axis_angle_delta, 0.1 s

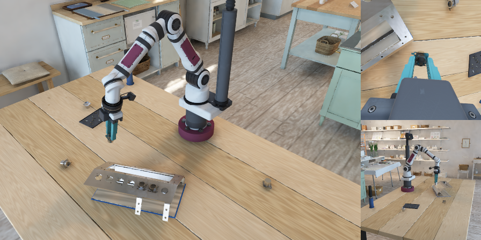R 405 -82 176, 3 -24 -97, -13 -96 23, 24. Camera 838 678 850, -59 -55 -59, -68 73 0

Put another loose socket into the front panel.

position: 2.9 4.8 0.2; rotation: -0.02 0.08 1.00 13.6; gripper: 1.6
